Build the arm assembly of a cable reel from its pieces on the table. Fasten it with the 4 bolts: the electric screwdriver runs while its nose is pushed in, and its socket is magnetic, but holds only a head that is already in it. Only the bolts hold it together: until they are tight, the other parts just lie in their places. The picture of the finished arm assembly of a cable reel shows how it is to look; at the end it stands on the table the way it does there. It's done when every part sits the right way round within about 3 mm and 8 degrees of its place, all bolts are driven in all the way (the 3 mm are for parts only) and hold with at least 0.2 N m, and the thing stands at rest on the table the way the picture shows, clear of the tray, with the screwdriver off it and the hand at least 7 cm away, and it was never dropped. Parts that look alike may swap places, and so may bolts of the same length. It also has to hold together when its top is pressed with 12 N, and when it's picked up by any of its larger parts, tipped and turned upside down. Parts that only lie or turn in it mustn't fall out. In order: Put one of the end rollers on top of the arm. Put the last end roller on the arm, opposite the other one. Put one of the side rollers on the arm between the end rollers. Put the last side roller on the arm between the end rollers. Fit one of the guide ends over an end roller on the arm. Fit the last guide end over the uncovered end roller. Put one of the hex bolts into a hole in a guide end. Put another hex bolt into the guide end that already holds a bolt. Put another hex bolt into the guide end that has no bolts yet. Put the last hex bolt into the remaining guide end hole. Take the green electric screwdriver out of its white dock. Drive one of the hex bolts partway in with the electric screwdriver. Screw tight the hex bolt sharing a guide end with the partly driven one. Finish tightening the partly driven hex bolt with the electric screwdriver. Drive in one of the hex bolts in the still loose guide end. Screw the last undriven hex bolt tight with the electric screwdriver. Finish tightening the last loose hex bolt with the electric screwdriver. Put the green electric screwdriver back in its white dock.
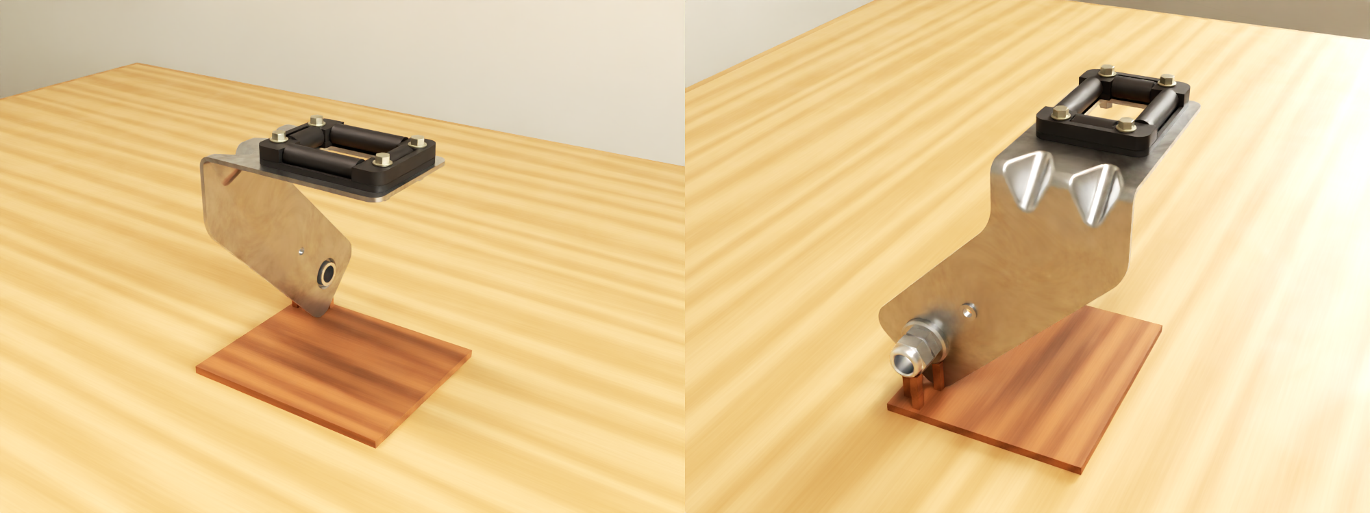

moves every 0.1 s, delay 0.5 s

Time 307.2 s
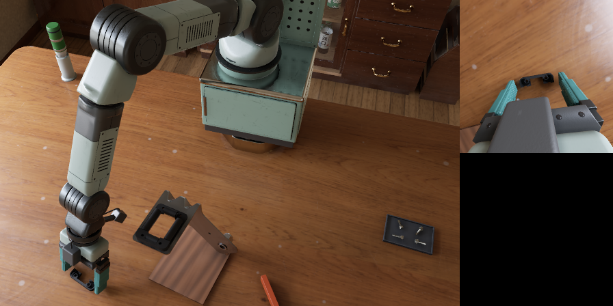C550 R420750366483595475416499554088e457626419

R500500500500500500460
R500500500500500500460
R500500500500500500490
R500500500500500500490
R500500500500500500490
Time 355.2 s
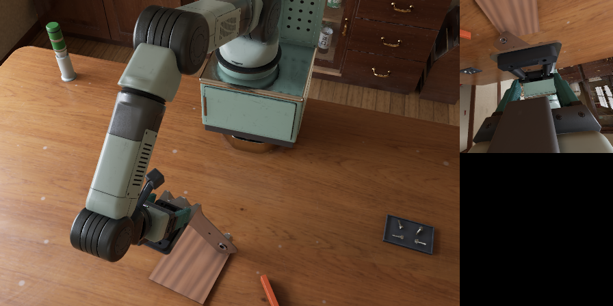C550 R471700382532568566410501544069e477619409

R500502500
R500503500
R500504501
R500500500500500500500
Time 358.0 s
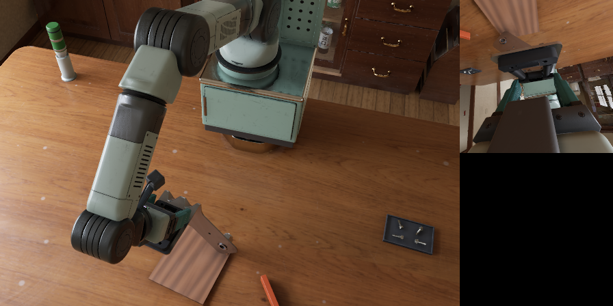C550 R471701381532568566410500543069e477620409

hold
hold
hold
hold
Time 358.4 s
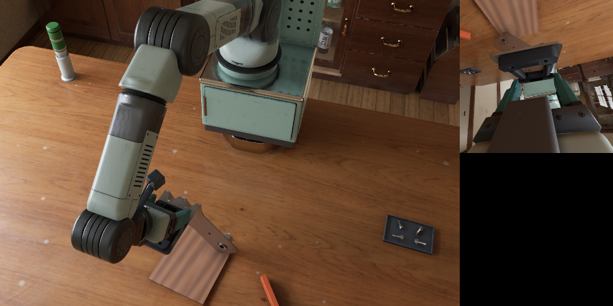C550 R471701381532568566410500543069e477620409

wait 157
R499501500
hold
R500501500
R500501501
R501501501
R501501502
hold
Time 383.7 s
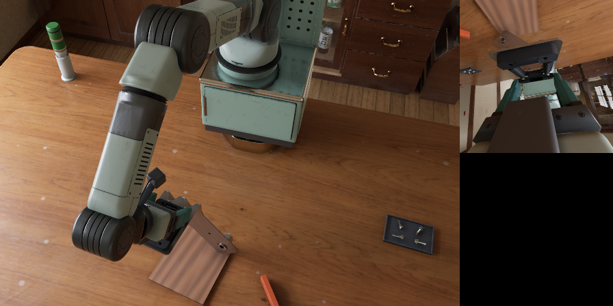C550 R472700382532568566410500543069e478619409

hold
hold
R500500499
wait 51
R500501500
hold
R500501499
R500501499
R500502500
R500502500
hold
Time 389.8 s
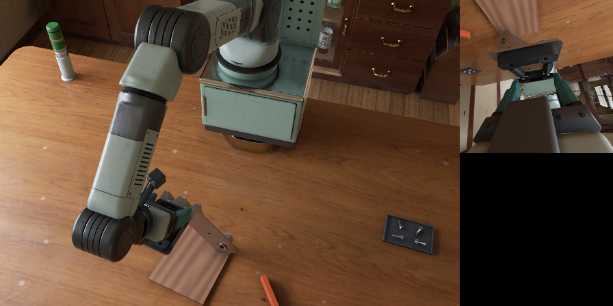C550 R472700382532568566410500543069e478619409

R500501500
R500502500
hold
R500501499
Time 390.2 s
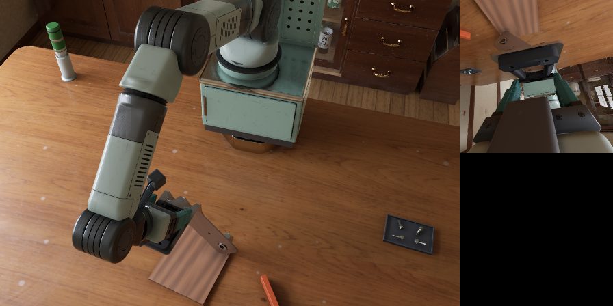C550 R472701381532568566410500543069e478620409

R499501499
R500501500
R500502500
hold
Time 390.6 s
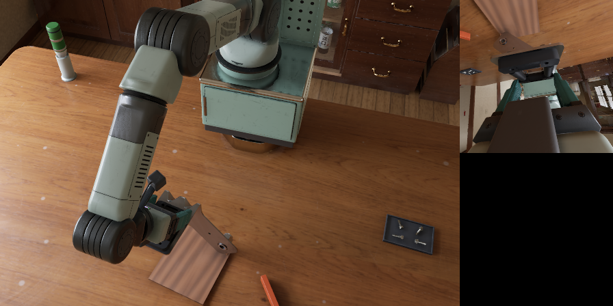C550 R472702382532568566410500543069e477620409

R500501500499500500500
hold
hold
hold
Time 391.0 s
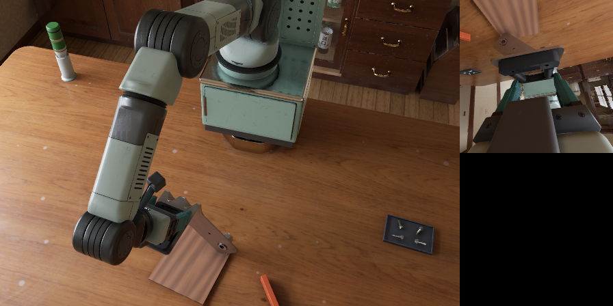C550 R472702381532568566410500543069e477621408

hold
hold
hold
hold
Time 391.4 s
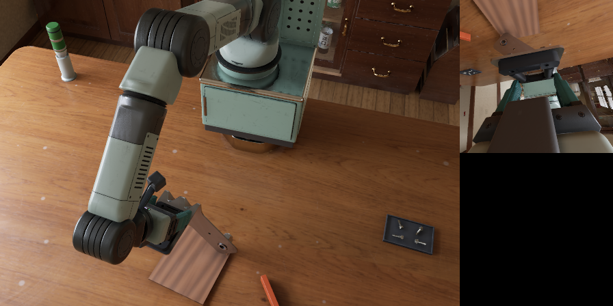C550 R472702381532568566410500543069e477620409

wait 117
R500501500500500500514
R500501500500500500509
hold
hold
R500499500
R500495500
R500490500
R501486500
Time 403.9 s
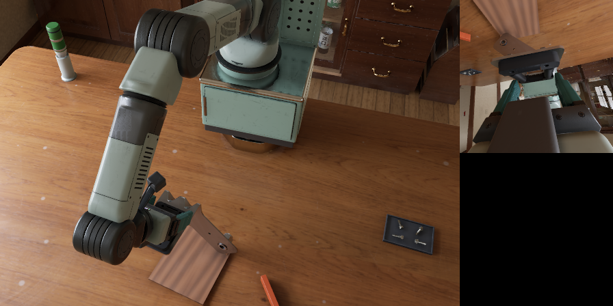C550 R472702381532568566410500543078e477620408

R506486502499496500460
R514489505498488500460
R523493507498481501460
R530496509497475501460
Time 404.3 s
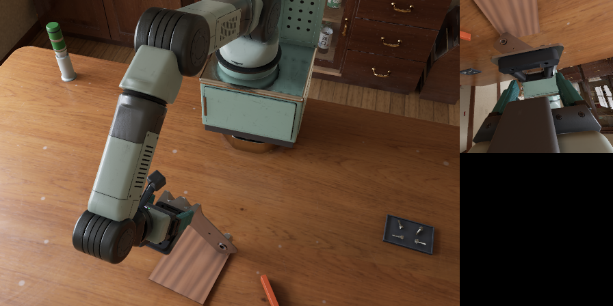C550 R472701381532568566410500543078e477620409

R534498510496473501462
R534498509495473500500
R535498508495472500500
R535499508496472500500
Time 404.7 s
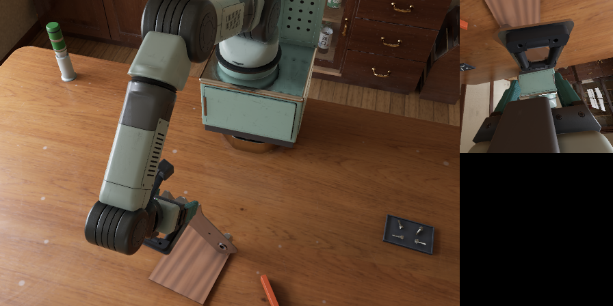C550 R477696383521570568404500529058e484612410

R535499508496473499500
R535498508496473498500
R535499507496472498500
R536501506496472498500
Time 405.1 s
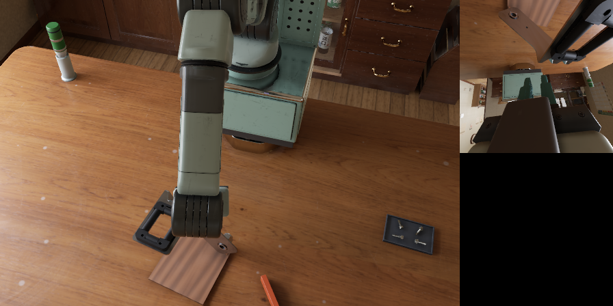C550 R490695387495574567400501492020e494604413

R537503506497473497500
R538505505497473497500
R539506505497472497500
R538508504498473496500
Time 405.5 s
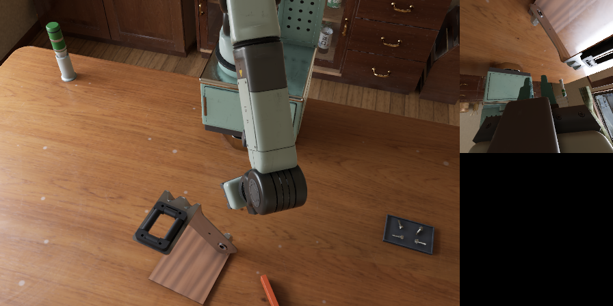C550 R507694391468579553415500448020e510594418

R537510504498473496500
R536511505498473496500
R535511505499473495500
R534512505500472495500
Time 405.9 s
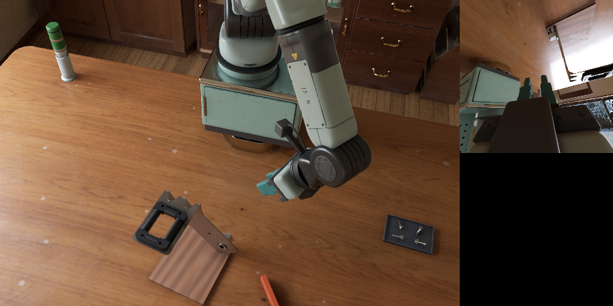C550 R522696393455582535439500421020e518591422

R534513505500472496500e513503501
R535515505500473496500
R535517506500473495500
R536519506501472495500
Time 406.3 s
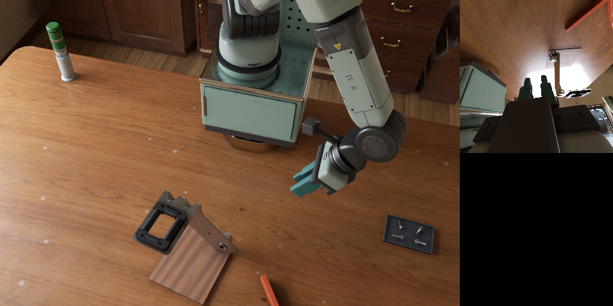C550 R538700395450586513476500403020e527589424

R537520506501473496500
R538521506502473496500
R537521507502472496500
R535522507503472496500
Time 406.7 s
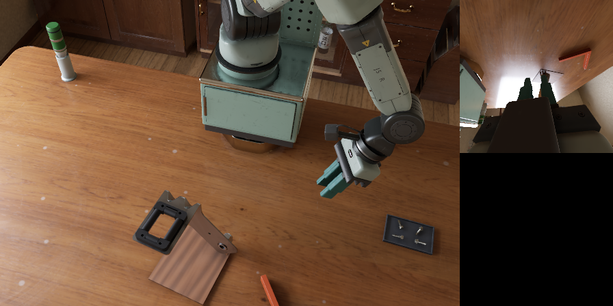C550 R555708397456589490523501403020e535591425

R536522508503472496500
R536522507503472496500
R536522507504472497500
R535523508504472498500
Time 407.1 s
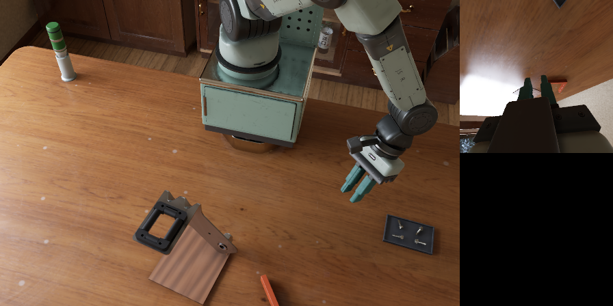C550 R569715399466592478556501417020e541595424

R534522508504473498500
R533522508504473498500
R530520508503476498500
R524518507503479499500
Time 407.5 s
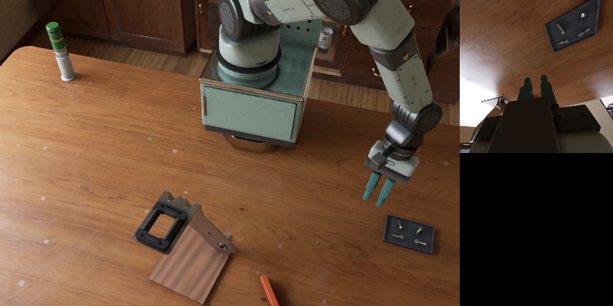C550 R584725403482594472585501448020e548601422

R516514504503484500500e503516492
R510512502502488500500
R505509501501493499500
hold
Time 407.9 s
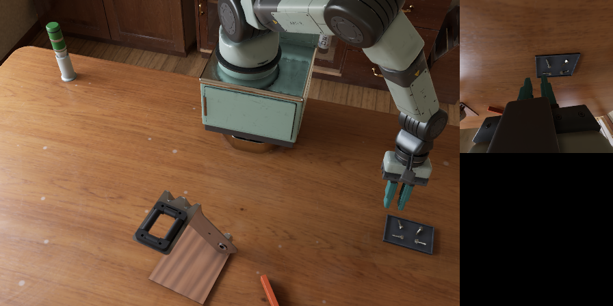C550 R599735406495596473599501486020e555610419

R500501500500500500500
hold
hold
hold
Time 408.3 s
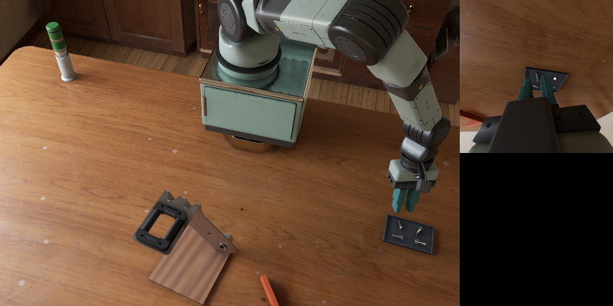C550 R605741408502597476600500508020e557618416

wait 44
R500501496
R499504488500501500500
R499507483500503500500
R499508481500504500500
R500508482500503500500
R500508487
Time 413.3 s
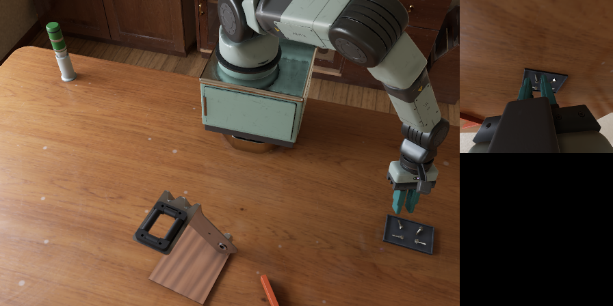C550 R605741408502597476600500509020e557618416

R500507493
R500507497
R500506499
R501504500
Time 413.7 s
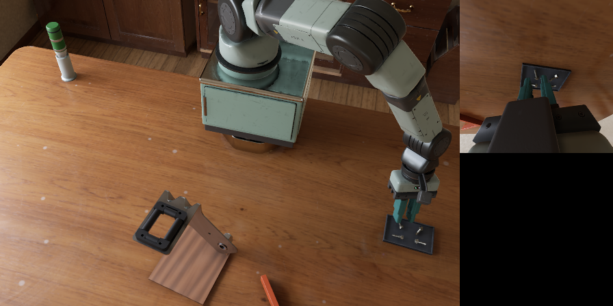C550 R605744400501597476600500504020e556622413

R501503500
R500503500
R500502500
R500501500
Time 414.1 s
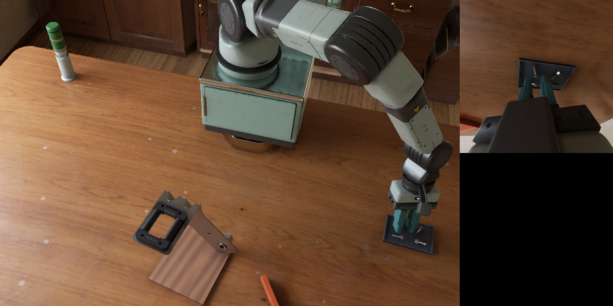C550 R605747398500597476600500504020e556624412

R500501500500501500480
hold
R500500500500500500500
hold
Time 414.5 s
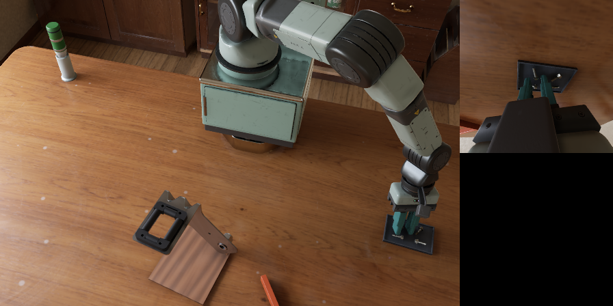C550 R605749398500597476600500504020e557625412

hold
hold
hold
hold
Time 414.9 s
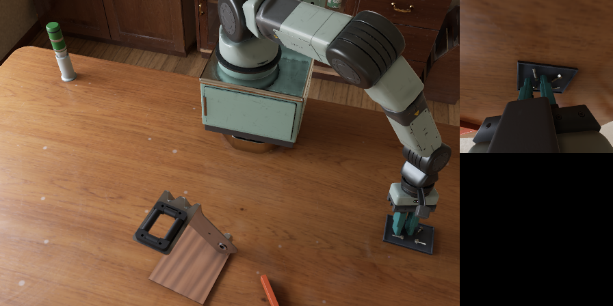C550 R605749398500597476600500503011e557626412

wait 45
R500498500
R500495500
R500491500
R498486500
R490482497498503500500
R475479493495508500500
R462478489493512501500e485472507
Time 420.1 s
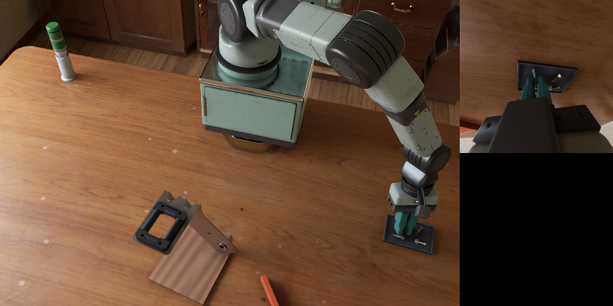C550 R605749398500597476600500503011e557626412

R455478488492514502500
R453479488492514502500
R453479488491513502500
R452479487491513503500
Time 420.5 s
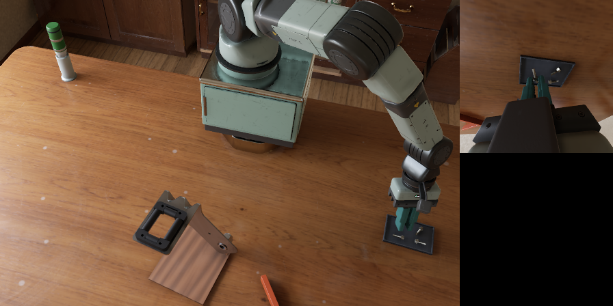C550 R602742397500597474600500500011e554617414

R452479488492514504500
R452479488492514504500
R450478489492514504500
R450478489492514504500e481484507
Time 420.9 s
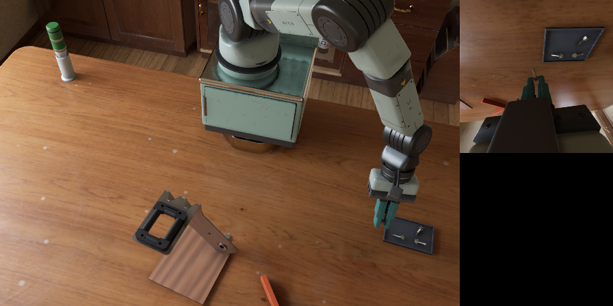C550 R585734393493593465598501482011e548608416

R451479488493514505500
R452480488493514506500
R452479489493514506500
R451478489493514506500
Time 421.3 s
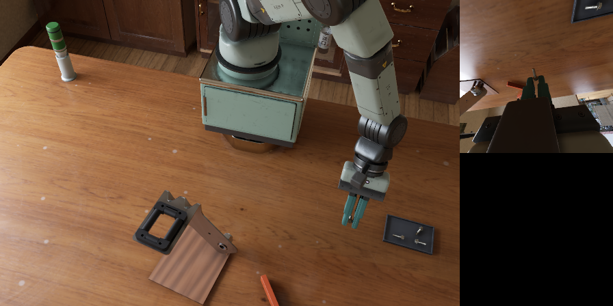C550 R564724387481588456593501463011e542599420

R450477490494514506500
R451477491494514507500
R453478491494514507500
R452478490494514508500
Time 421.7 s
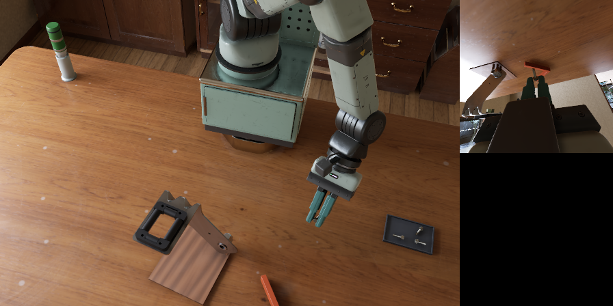C550 R541714382463580452581502442011e533591424

R452478491495514508500
R453478491496513508500
R452477490496513508500
R455478491496513508500
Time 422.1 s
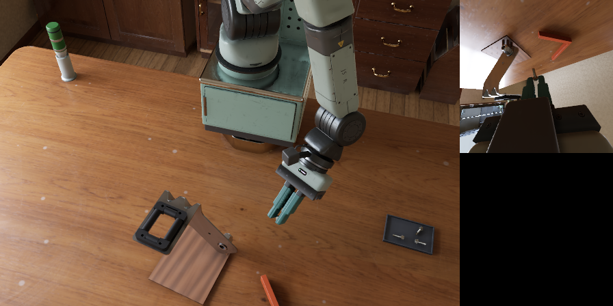C550 R519704378446571454567503426011e527587427

R463483494497512507500
R473490496498510506500
R482499498498507504500
R491504498499503503500
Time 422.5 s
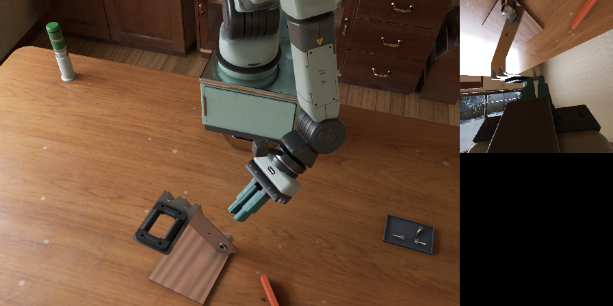C550 R498695374430561462551504414011e522586428

hold
hold
hold
hold
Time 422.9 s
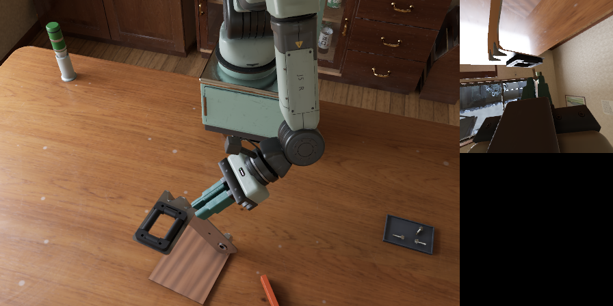C550 R485689371420553472536505407011e520586427

hold
hold
hold
hold
hold
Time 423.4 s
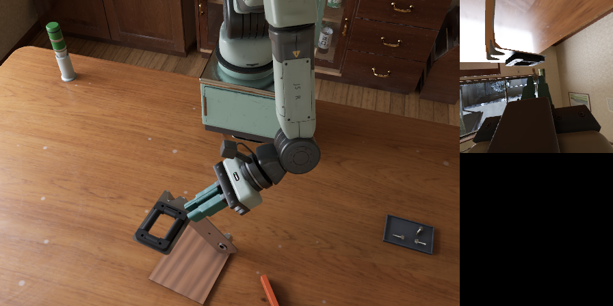C550 R482690371418551473534505406011e520588424

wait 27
R499500501
R497500502
R496500503
R496500503
R495500503
R495501503500501500500
R496501503
R496501503
R495501503
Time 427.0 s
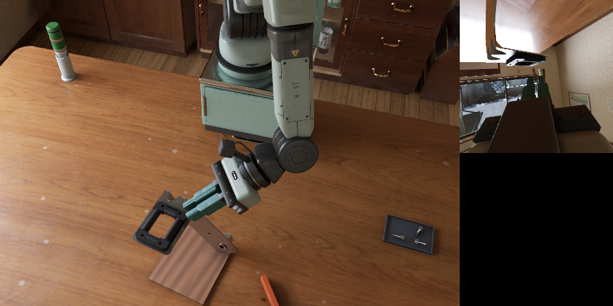C550 R481690372418551473534505406011e520588425

R495501503
R495501503
R495501504
R495502504
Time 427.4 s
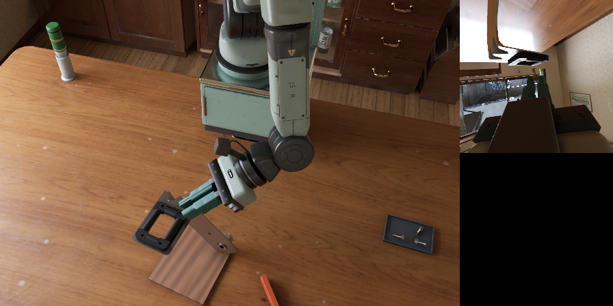C550 R479690373418551474533505406011e519588425

R496502503
R496502503
R496502503
R496502503
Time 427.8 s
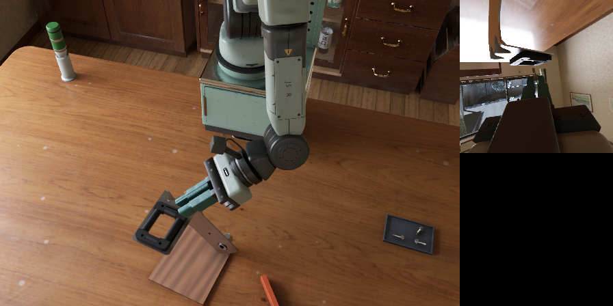C550 R478690374418551474533505406011e518588425

R496502502
R496503502
R497503502
R498503502
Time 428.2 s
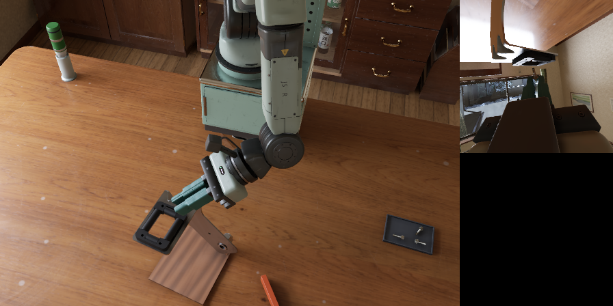C550 R475691376418551474533505406011e517588425

R497503501
R497502501
R498502501
R499503501
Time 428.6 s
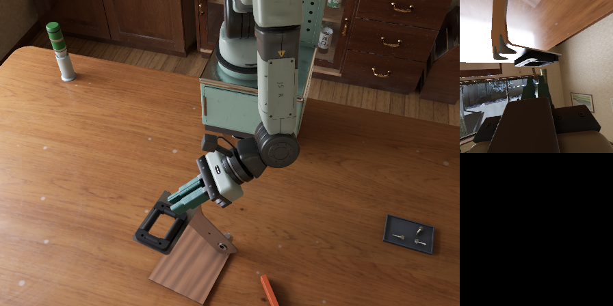C550 R474692377418551474533505406011e517588425

R499503501
R499503501
R499503501
R499503501
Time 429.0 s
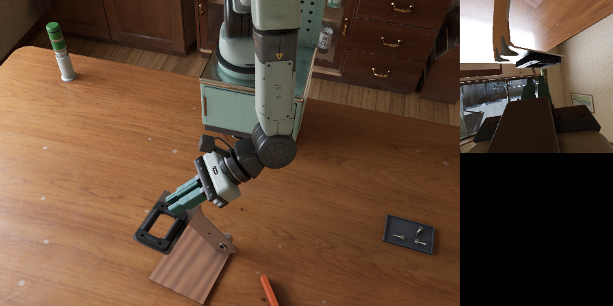C550 R473693377418551474533505406011e516588424

R500502500
R500502500
R500502500
R500502500499500500500
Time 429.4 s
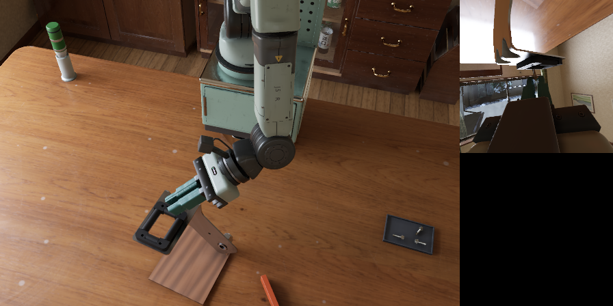C550 R472695378418551474533505406011e516589423

R500501500499500502500
R501500500498499506500
R502500501496499510500
R503500501496499512500
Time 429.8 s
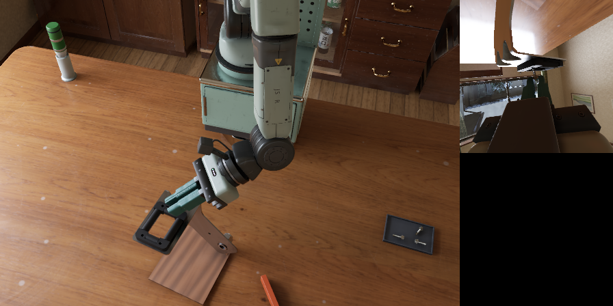C550 R472696378418551474533505406011e516590423

R503499501496500514500
R503500502495500514500
R504500502495499514500
R504501501495499514500e515525484
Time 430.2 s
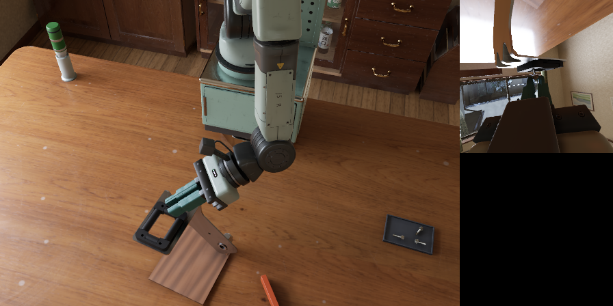C550 R472696378415546472533504406011e519593419

R504501501495500513500
R504502501495500512500
R503501501496499512500
R503500501496499513500
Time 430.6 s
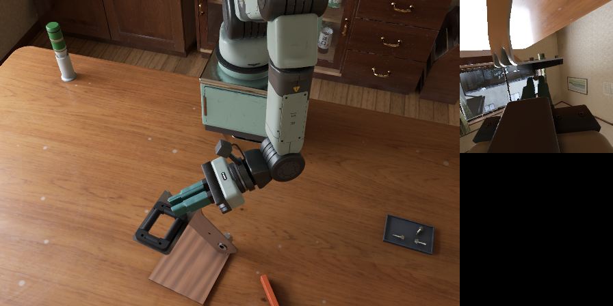C550 R473696378409528470533504406011e525600414

R502501501496500510500
R501502501498500505500
R500502500
R500502500
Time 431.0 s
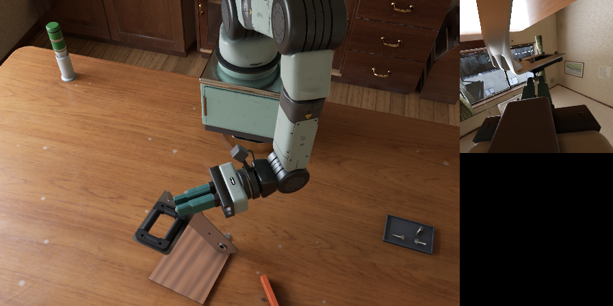C550 R475696379406507467533504406011e532611408

R500502500
R500502500
R500502500
hold
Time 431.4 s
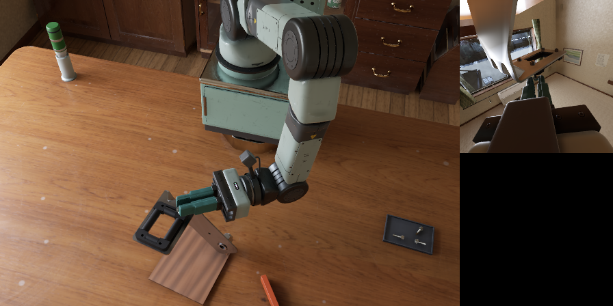C550 R476697379406492467533504406011e536620405

R500501501
hold
hold
hold
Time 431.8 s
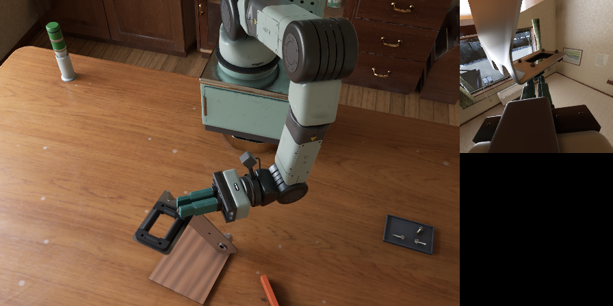C550 R476698379406493467533504406011e536621404

hold
hold
hold
hold
